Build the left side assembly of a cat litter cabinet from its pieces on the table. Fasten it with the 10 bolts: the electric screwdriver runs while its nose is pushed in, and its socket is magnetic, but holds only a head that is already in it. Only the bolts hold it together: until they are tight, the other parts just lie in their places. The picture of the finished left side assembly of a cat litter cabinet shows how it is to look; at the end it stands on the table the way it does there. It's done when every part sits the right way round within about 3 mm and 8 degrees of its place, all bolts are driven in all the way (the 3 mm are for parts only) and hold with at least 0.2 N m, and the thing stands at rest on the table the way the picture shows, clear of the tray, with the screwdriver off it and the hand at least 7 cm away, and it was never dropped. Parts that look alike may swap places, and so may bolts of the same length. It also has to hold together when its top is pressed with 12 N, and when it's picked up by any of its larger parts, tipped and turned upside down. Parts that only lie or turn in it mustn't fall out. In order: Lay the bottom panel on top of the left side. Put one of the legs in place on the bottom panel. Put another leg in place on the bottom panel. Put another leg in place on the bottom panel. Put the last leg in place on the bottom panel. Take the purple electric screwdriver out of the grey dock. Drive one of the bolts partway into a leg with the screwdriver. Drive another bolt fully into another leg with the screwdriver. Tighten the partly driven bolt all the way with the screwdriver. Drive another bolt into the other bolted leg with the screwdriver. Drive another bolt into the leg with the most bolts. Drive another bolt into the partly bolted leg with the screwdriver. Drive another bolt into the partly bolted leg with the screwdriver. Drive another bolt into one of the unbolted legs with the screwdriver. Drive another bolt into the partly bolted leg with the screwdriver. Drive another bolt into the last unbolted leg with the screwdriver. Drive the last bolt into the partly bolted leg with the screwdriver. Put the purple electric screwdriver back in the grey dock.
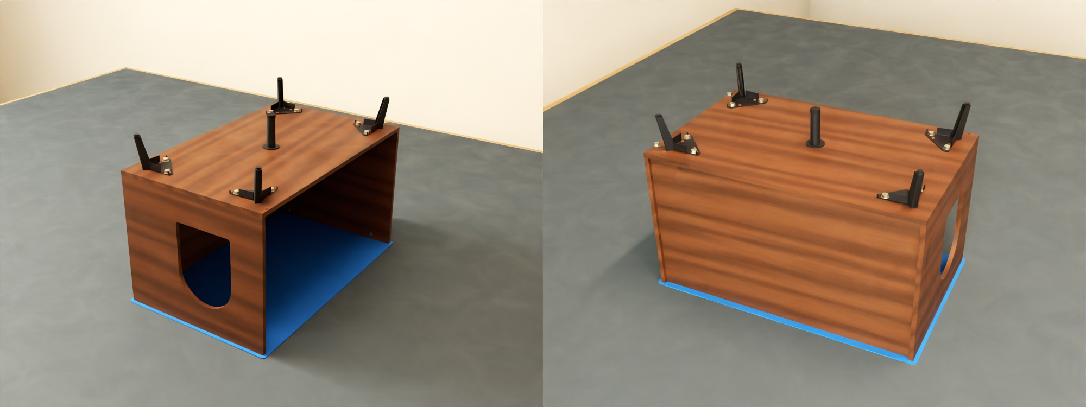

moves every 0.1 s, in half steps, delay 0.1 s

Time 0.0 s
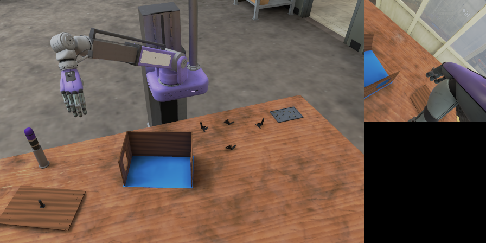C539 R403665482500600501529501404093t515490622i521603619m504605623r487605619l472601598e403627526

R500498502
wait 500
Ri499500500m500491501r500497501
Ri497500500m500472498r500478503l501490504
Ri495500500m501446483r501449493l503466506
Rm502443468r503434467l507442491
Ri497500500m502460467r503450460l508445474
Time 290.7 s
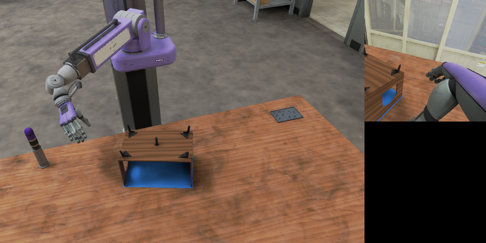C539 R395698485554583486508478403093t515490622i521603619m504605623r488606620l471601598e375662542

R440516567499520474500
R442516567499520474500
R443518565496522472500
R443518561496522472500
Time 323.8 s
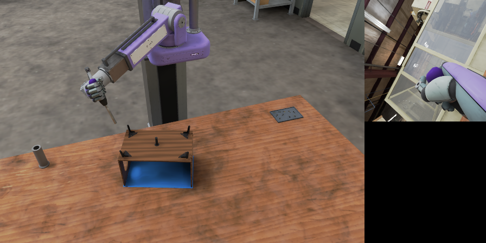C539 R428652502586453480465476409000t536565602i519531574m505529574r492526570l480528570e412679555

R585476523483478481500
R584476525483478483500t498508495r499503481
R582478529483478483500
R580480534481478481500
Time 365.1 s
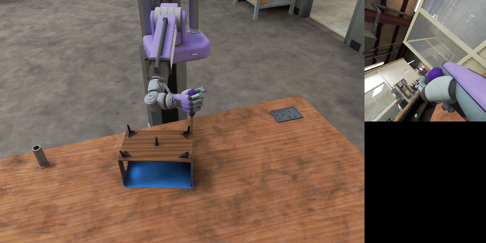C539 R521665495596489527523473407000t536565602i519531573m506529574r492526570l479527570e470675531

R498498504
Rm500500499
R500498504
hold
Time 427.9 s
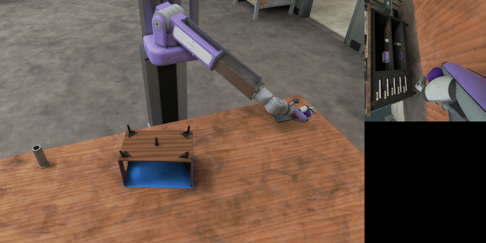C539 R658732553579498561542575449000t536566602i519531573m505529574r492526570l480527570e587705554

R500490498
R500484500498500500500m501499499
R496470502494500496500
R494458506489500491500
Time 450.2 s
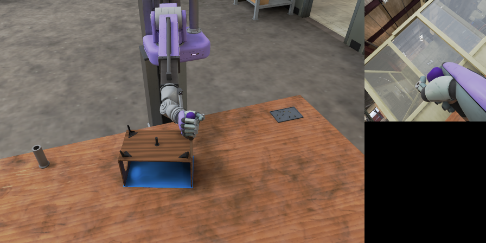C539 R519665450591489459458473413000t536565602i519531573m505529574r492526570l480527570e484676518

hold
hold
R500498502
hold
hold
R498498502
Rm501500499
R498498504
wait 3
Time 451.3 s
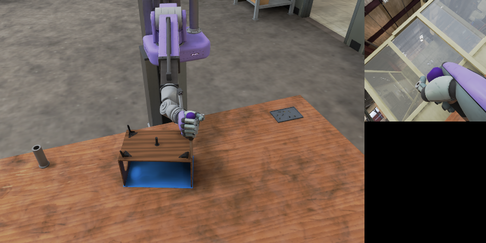C539 R519665450591489460458473413000t536565602i519531573m506529574r492526570l480527570e484676518

hold
hold
hold
hold
Rm499500499
hold
hold
hold
hold
hold
hold
Rm501500499
hold
Rl502500483
hold
hold
Rt498505497l503500483
hold
hold
hold
Rr499503483l503500483
Rm499500499
hold
hold
hold
hold
Rl504500483
hold
Rm501500499r500503483
hold
Rl503500483
hold
Ri500499487
hold
hold
hold
hold
hold
Ri501499487
Rm499500499
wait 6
Rm501500499
R500498500502500500500
R498500498502500498500
Rr500503484
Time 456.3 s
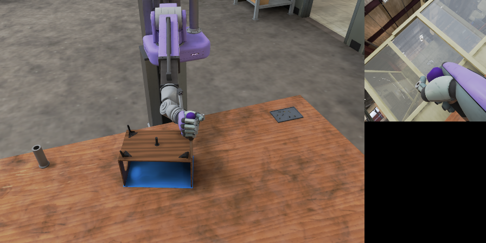C539 R519665450591489460458473413000t536565602i519531574m506529574r492526569l480527570e484676518

R498502500
R500506502
R500506504500500496500
hold
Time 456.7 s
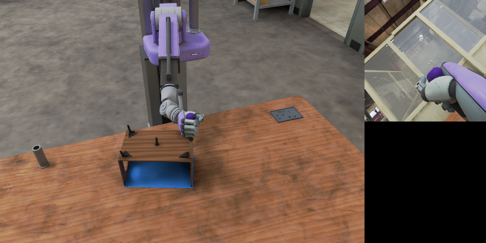C539 R519666450591488460458473413000t536565602i519531574m506529574r492526570l480527570e484676518

R500504502
R500504500500502498500
hold
R498504500m499500499
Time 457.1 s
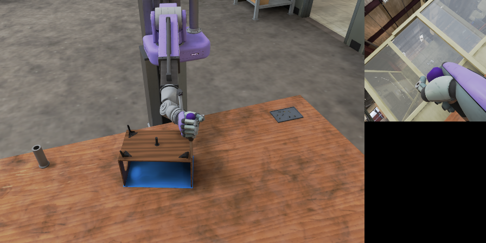C539 R519666450591489459458473414000t536565602i519531573m506529574r492526570l480527570e484677518

hold
R500504500
R500504500
hold
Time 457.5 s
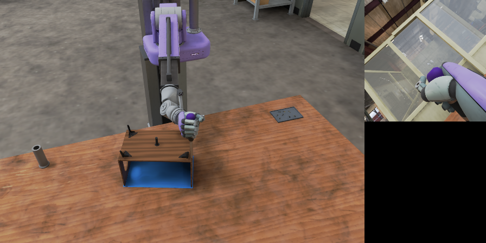C539 R519666450591489459458473414000t536565602i519531573m505529574r492526570l480527570e484677518

R498504502500500496500
hold
Rm501500499
hold
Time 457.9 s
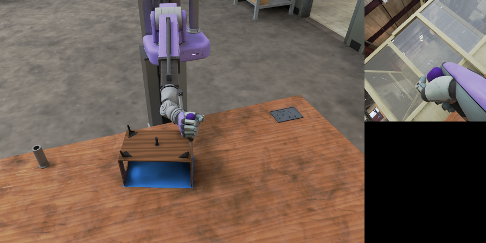C539 R519666450591488459458473413000t536565602i519531573m505529574r492526570l480527570e484677518

R500504500
hold
hold
hold
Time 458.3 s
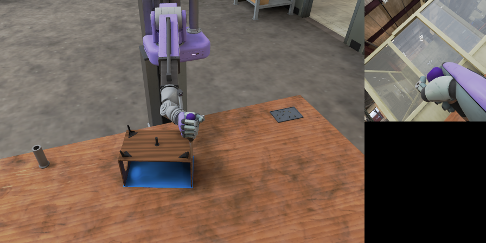C539 R519666450591489459458473413000t536565602i519531573m506529574r492526570l480527570e484677518

R498504502
hold
R500506500
Rm499500499
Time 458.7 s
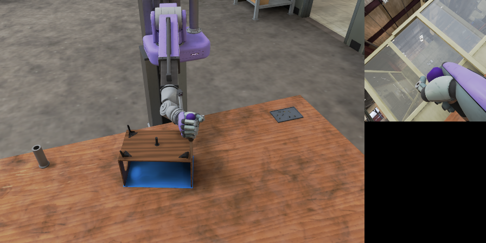C539 R519666450591488460458473413000t536565602i519531574m506529574r492526570l480527570e484677518

Rl502500483
hold
hold
Rl503500483
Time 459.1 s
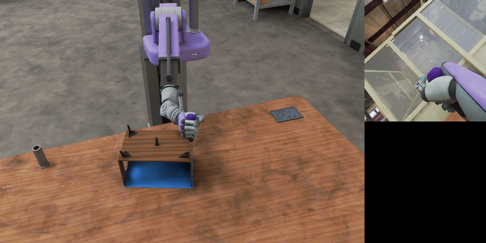C539 R519667450591489459458473413000t536565602i519531574m505529574r492526570l480527570e484677518

hold
hold
hold
Rm501500499
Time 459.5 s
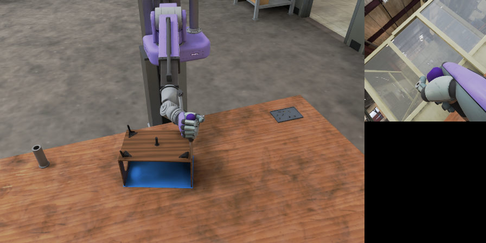C539 R519667450591489459458473413000t536565602i519531574m505529574r492526570l480527570e484677518

hold
hold
R500506500
Rl503500483
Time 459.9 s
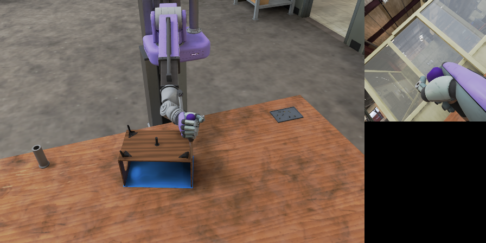C539 R519667450591489459458473413000t536565602i519531574m506529574r492526570l480527570e484677518

hold
R498504500r499503484
hold
hold
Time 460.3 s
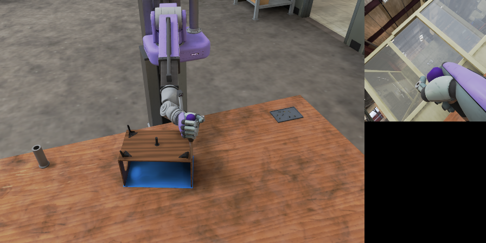C539 R519667450591489459458473413000t536565602i519531573m506529574r492526570l480527570e484677517

Rm499500499
hold
hold
hold
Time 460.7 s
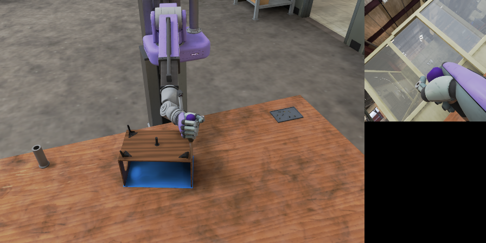C539 R519667450591489459458473413000t536565602i519531574m505529574r491526570l480527570e484678517

Rt497505496
hold
hold
Rm501500499
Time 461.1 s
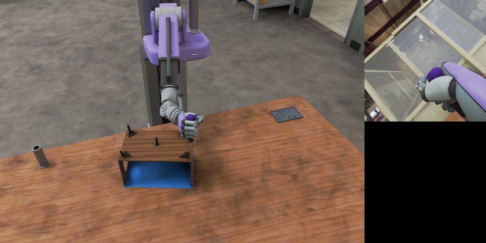C539 R519667450591489460458473413000t536566601i519531574m505529574r491526570l480527570e484678517

hold
Rt498504498l504500483
hold
hold
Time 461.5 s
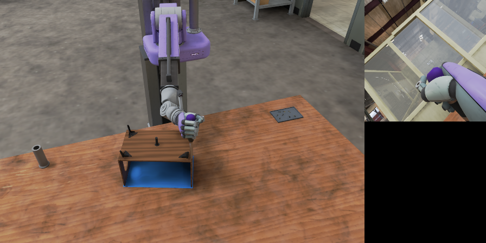C539 R519667450591489460458473413000t536566601i519531574m506529574r491526570l480527570e484678517

Rl503500483
Rt498504499
Rr500503483
R500502500
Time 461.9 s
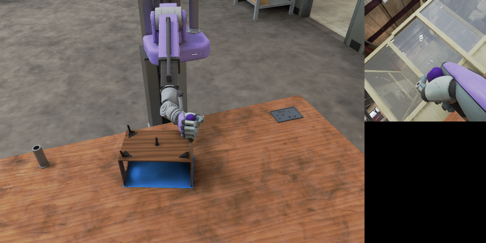C539 R519667450591489459458473413000t536565602i519531574m506529574r492526570l480527570e484678517

R500498500502500498500m499500499
R500496500t498505497
R498496500502500498500
R498498500
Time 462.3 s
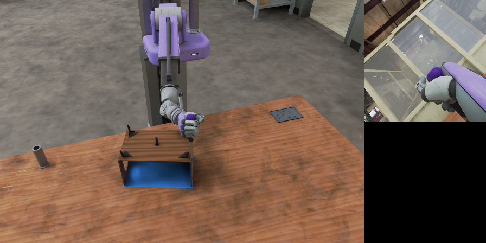C539 R519666449591489460458474413000t536565602i519531573m505529574r492526570l480527570e484677517

hold
R498500502
R500502502l503500483
R500506502498502498500m501500499
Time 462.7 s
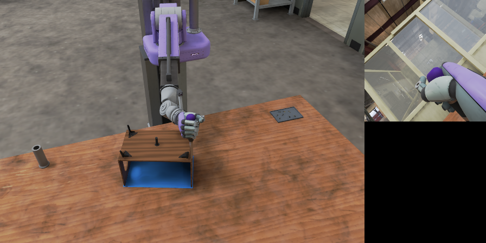C539 R519666449591489460458474413000t536565602i519531573m505529574r492526570l480527570e484677517

R498506504
R498506504500500496500
R498504502500500496500
R498504500
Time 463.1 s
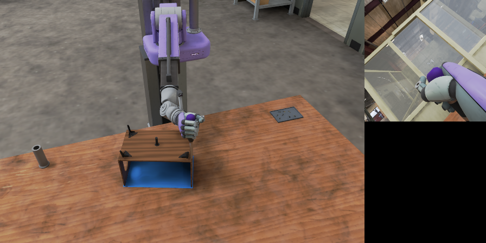C539 R518667450591488460458473413000t536565602i519531574m506529574r492526569l480527570e484678517

Rt498506497
hold
hold
R500500500
